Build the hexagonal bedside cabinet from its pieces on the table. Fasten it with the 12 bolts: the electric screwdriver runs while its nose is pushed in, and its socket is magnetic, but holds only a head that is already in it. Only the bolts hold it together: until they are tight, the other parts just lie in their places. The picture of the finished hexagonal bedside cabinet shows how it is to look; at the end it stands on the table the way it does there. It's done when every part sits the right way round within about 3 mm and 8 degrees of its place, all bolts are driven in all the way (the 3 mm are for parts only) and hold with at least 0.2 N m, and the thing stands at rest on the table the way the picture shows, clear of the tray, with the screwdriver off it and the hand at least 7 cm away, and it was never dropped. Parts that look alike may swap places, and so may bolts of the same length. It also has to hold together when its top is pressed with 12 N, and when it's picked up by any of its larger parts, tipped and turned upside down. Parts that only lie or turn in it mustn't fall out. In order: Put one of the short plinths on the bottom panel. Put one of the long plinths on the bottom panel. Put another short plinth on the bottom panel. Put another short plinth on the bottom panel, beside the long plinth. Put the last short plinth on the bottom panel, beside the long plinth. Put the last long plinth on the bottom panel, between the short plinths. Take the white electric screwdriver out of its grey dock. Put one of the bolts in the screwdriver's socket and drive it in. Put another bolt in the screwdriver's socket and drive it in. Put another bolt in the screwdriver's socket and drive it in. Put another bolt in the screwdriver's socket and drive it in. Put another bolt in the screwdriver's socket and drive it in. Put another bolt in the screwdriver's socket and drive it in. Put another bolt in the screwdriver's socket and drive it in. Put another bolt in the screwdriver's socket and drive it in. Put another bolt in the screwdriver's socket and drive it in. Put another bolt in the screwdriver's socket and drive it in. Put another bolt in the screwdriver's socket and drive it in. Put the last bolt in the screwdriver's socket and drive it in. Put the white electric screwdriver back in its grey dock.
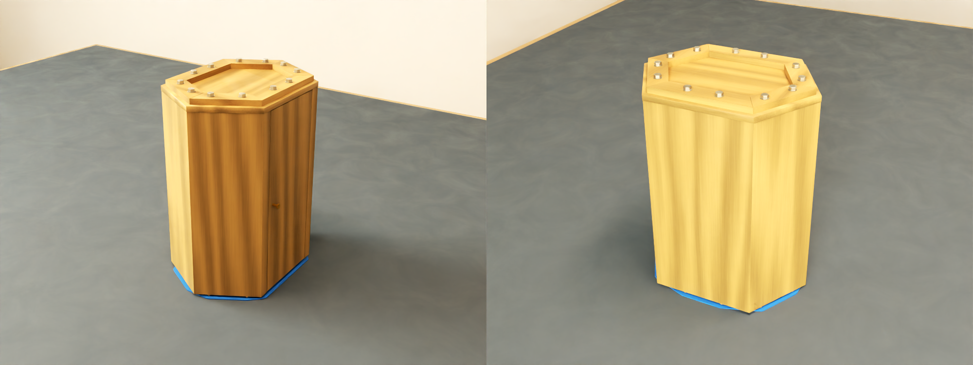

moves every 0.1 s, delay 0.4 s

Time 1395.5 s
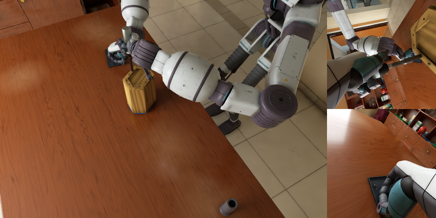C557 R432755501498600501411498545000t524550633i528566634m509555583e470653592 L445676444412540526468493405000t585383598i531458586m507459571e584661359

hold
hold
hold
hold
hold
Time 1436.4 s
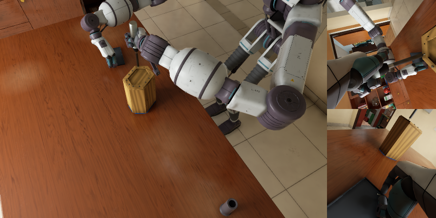C557 R423754494505599491553490416000t525544633i527572635m509554593e487704590 L452672449411538527469495405000t585383597i532458586m507459572e588658357

R500501505502520501500
R501501504504519501500
R501501504506519501500
R501500504506519501500
R501500504505519500500
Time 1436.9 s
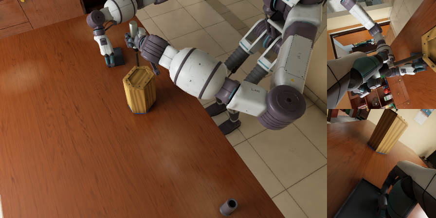C557 R422754497504599488526487404000t525544633i527573636m509554593e492706601 L452672449411538527469495405000t585383597i532458586m507459572e588658357

R501501504503519500500
R501501504502520500500
R502501504501519501500
R502500504500516501500
R501498503500511501500
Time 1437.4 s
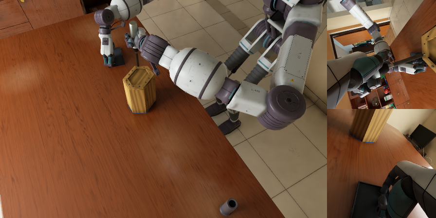C557 R422755499500600497492497400000t524544633i527572636m509554593e496705610 L452672449411538527469495405000t585383597i532458586m507459572e588658357

R501495500500506500500
R500490499i500499500
R499484498t500502499i500497499m500500499
R499481499t500504498i501495498m500499496
R499482500t500505498
